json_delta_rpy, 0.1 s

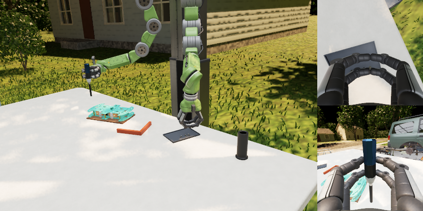R 520 -247 221, 76 65 1, 65 -76 -1, 21, tips 19 -19 145, 18 18 145, -18 19 145, -18 -18 144. L 391 445 33, -9 -13 -99, -85 52 1, 0, tips 19 6 130, 18 -6 129, -18 -7 129, -18 7 129. Base. Camera 1262 1208 550, -63 -70 -33, -73 68 -5

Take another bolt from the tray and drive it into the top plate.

{"right": {"grip": 0.05}}
